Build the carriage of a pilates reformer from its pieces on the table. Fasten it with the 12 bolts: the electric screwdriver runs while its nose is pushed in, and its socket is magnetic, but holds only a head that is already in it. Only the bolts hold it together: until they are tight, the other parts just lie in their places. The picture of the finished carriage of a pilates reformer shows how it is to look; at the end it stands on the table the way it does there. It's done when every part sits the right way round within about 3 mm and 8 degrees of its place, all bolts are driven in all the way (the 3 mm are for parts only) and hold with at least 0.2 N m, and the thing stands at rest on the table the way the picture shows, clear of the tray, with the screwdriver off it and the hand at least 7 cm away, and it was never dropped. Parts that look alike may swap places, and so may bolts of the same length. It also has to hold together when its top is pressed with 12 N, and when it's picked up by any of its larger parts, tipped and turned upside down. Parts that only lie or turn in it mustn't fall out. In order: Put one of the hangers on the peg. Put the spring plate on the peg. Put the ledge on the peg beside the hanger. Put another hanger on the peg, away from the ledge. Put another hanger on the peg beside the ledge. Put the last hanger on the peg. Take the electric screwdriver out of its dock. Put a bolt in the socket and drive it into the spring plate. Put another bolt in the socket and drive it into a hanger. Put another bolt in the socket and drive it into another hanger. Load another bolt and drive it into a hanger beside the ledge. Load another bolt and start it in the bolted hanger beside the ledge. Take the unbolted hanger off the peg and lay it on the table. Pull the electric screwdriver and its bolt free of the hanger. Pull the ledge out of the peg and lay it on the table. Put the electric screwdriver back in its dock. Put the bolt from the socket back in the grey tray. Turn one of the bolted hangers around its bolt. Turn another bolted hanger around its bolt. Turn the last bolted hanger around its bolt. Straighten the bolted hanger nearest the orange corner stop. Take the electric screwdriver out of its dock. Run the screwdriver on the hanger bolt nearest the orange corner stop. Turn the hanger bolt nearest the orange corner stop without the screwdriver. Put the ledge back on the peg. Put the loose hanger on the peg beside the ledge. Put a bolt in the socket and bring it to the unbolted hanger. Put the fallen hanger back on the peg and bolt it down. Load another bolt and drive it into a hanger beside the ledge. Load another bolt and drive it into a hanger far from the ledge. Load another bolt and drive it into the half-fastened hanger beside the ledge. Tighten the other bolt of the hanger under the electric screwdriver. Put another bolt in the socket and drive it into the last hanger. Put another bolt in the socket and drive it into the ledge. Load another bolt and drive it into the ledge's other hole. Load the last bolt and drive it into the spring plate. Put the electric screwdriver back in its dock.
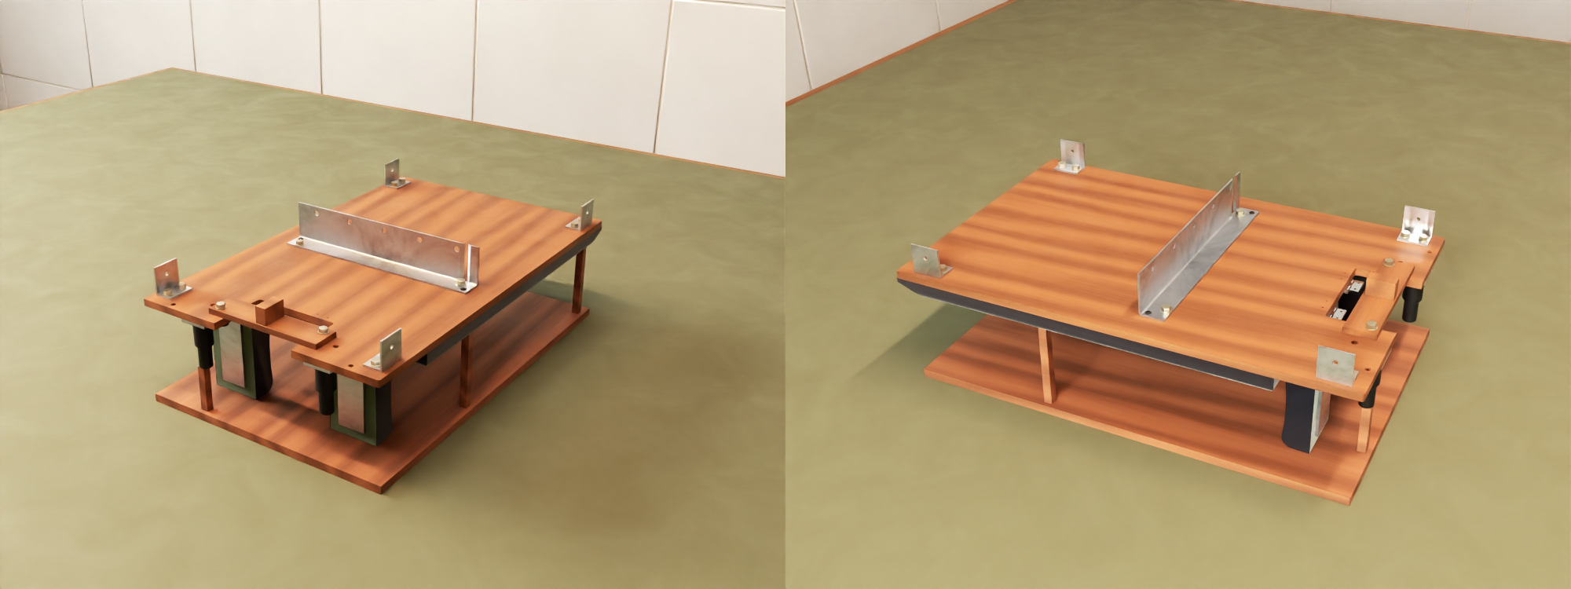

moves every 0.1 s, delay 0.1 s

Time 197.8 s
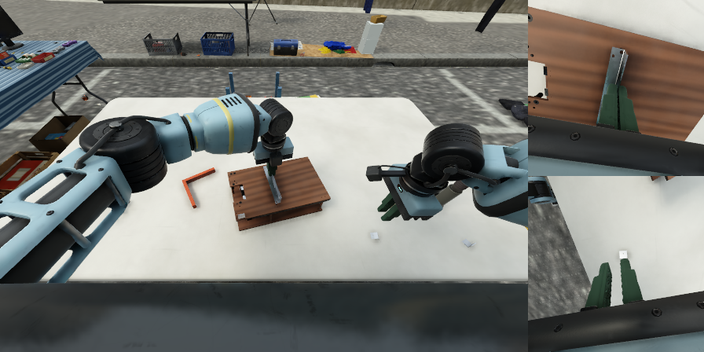C553 R576611303501600500498500600014e638561257 L507628347500600500597500526000e447558301

L500506500
L500502500
hold
L500500500
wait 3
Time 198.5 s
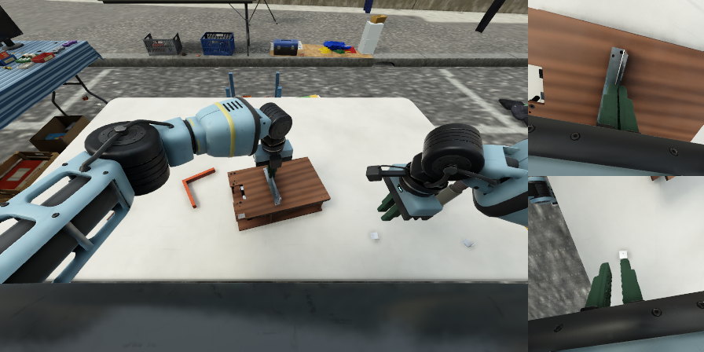C553 R576611303501600500498500600014e638561257 L507629347500600500597500526000e447559300

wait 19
L500500500
L500501500
hold
L500501500
L500501500
hold
